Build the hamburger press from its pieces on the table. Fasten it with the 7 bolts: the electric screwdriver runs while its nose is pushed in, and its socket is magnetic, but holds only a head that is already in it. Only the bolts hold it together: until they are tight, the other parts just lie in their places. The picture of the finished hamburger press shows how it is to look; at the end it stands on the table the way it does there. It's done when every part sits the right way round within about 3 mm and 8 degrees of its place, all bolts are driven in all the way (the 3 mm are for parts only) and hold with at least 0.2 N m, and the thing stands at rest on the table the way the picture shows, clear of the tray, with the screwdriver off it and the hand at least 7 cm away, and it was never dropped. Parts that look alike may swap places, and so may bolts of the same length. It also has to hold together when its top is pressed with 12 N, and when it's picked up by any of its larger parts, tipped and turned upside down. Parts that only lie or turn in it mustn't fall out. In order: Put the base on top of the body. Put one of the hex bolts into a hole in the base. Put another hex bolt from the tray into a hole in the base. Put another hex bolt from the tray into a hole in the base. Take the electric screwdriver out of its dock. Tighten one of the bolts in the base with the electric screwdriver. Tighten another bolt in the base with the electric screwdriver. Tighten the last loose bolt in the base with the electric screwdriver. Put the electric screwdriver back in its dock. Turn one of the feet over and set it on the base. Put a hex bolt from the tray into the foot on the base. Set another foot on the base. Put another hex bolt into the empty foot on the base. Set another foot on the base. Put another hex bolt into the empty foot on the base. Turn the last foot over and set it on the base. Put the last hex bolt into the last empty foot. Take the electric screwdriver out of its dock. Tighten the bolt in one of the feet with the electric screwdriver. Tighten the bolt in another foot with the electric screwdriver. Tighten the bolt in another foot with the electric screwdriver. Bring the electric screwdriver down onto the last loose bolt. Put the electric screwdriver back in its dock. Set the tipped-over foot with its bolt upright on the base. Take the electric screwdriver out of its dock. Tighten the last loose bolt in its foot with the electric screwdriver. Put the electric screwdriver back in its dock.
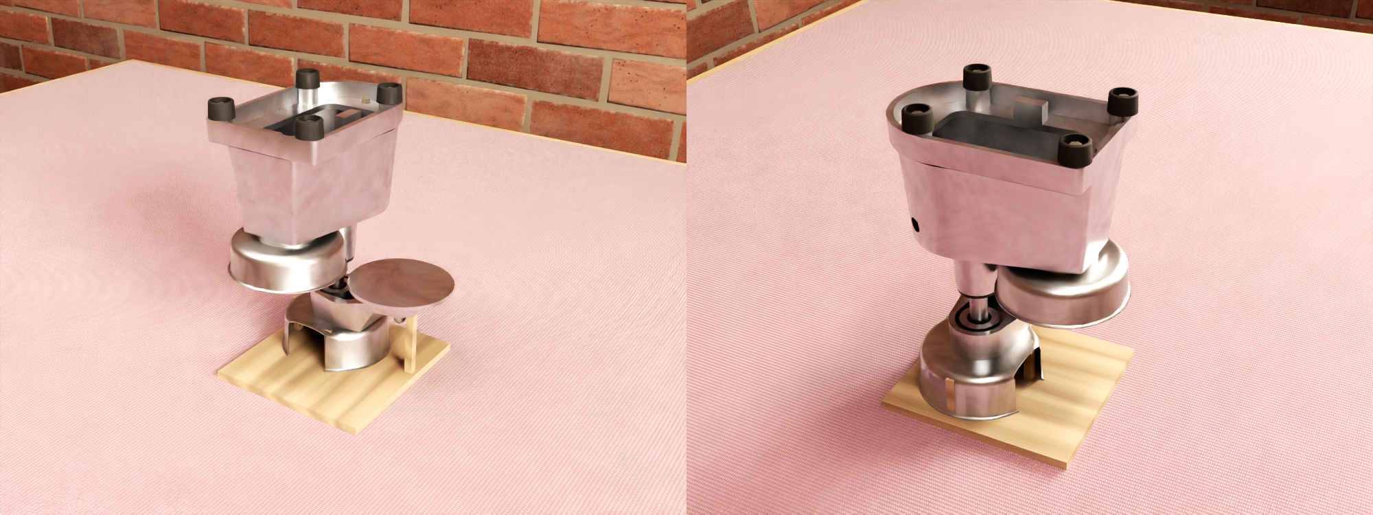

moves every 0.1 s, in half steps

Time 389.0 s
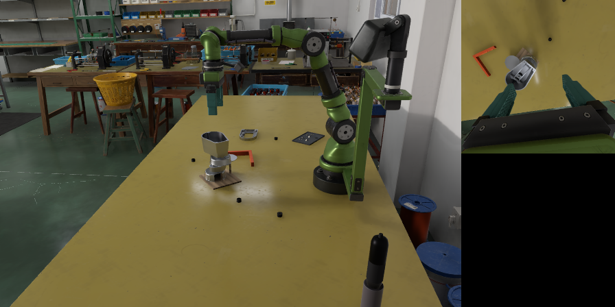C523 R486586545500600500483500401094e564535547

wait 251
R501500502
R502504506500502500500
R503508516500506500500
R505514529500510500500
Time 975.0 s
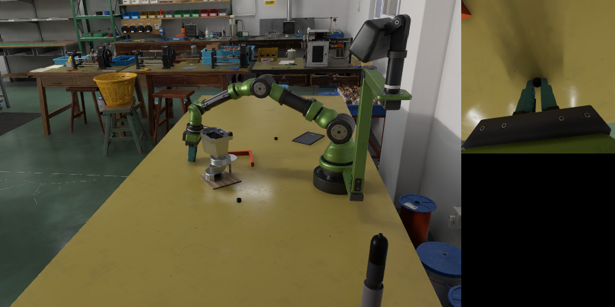C523 R454660612483598503483500401016e529575578

R500490500
R500484500
R500476497
R502464493
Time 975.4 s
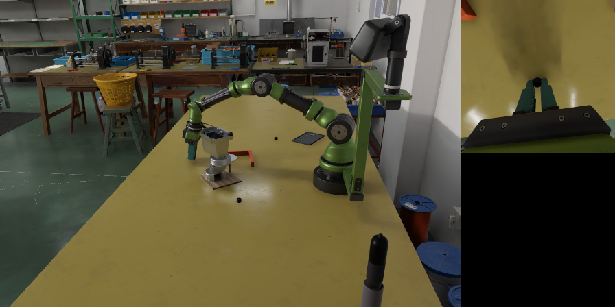C523 R454656612483598503483500401016e530573578

R504454489
R506446485
R508434475
R510422468
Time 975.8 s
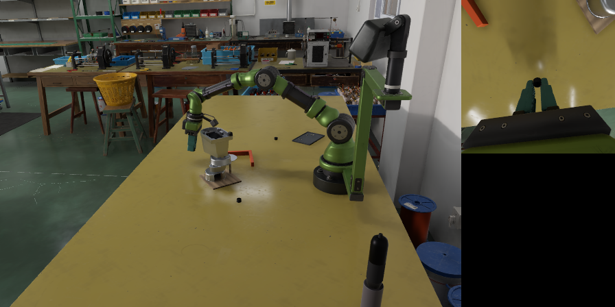C523 R455646609483598503483500401016e533565575

R514416466
R514414463
R514416457
R516418453
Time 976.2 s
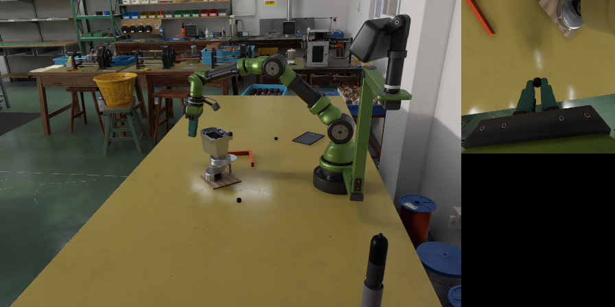C523 R459625600482598503483500401016e539554568

R520424448
R523430446
R523440440
R524450434
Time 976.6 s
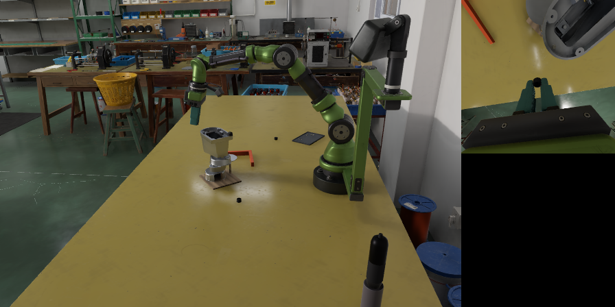C523 R463610588483598503483500401016e547546561

R524466434
R521480437
R517492445
R515500455
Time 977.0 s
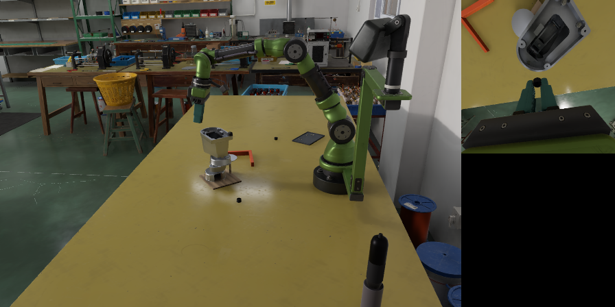C523 R468604574483598503483500401016e554540555

R512504467
R506504479
R504504489
hold
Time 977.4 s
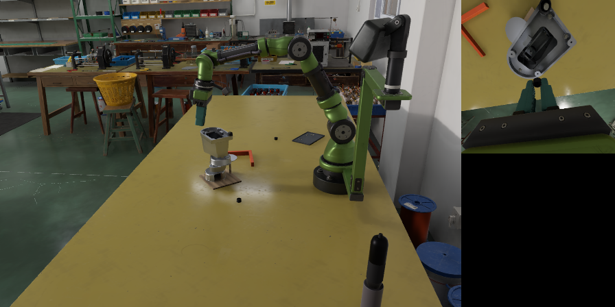C523 R470605569483599503483500401016e556539553

R499500498
hold
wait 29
R500502500
R500506500
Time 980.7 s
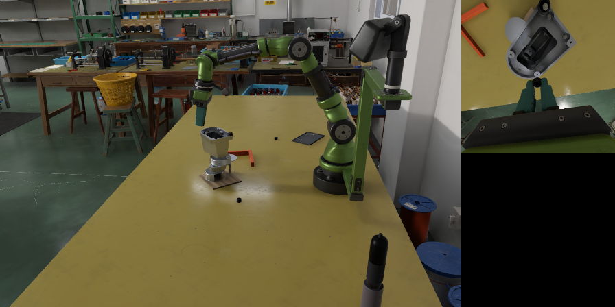C523 R470605569483598503483500401016e556539553

R500510500
R500512500
R501516502
R501518502
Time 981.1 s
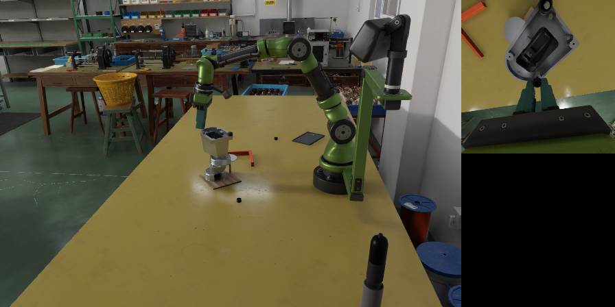C523 R470609569483598503483500401016e555539554

R500516500
R499514498
R500512500
R500508500
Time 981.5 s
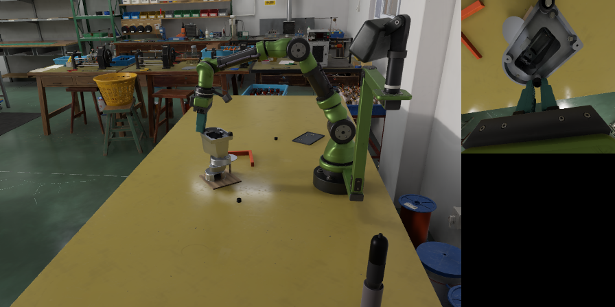C523 R470611569483599503483500401016e555539554

R500504500
R500504500
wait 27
R500504500500500500515
R500504500500500500510
hold
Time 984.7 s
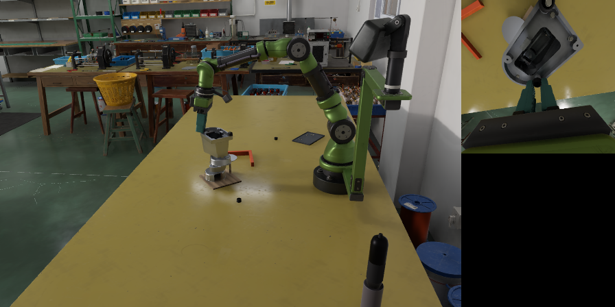C523 R470611569483598502483500401016e555539554

hold
hold
hold
hold
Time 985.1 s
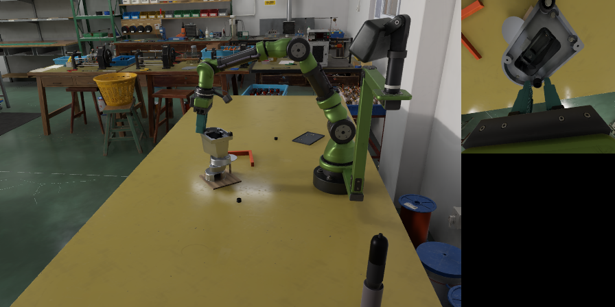C523 R470612569483598502483499401026e555539554

hold
hold
hold
hold
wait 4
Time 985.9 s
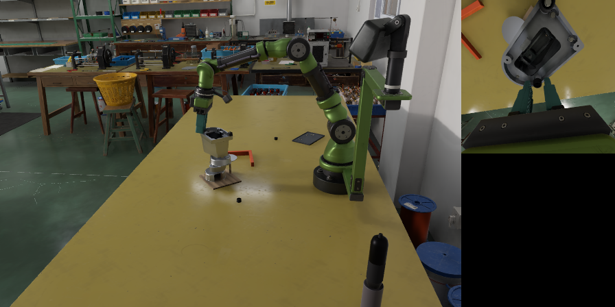C523 R470612569483598502483500401026e555539554

hold
hold
hold
hold
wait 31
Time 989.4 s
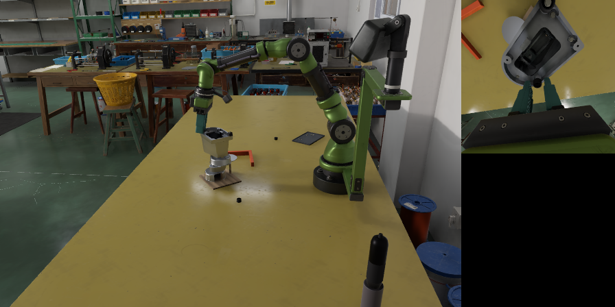C523 R470612569483598502483500401026e555539554

hold
hold
hold
hold
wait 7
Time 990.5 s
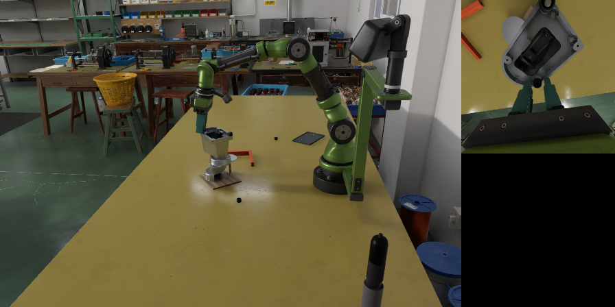C523 R470612569483598502483500401026e555539554

hold
hold
hold
hold
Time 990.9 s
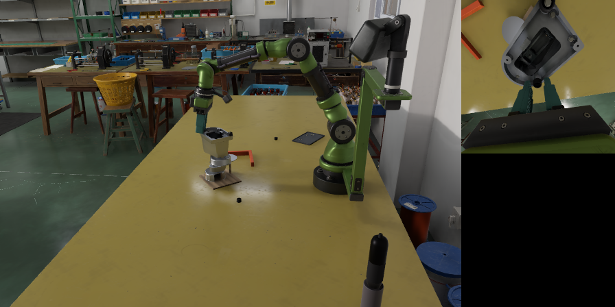C523 R470612569483598502483500401026e555539554

hold
hold
hold
hold
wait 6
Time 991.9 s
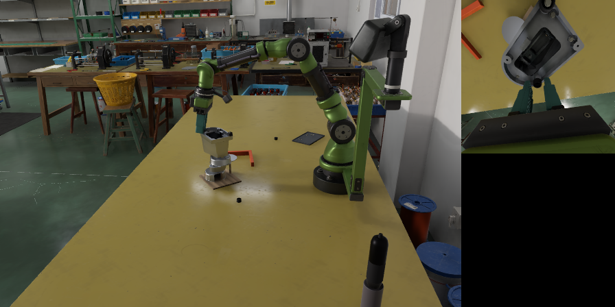C523 R470612569483598502483500401026e555539554

hold
hold
hold
hold
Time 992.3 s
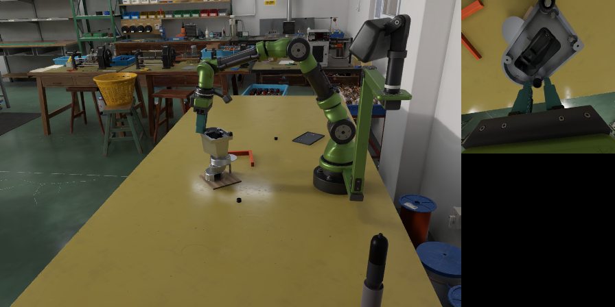C523 R470612569483598502483500401026e555539554

hold
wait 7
R500500500
R500496500
R500490500
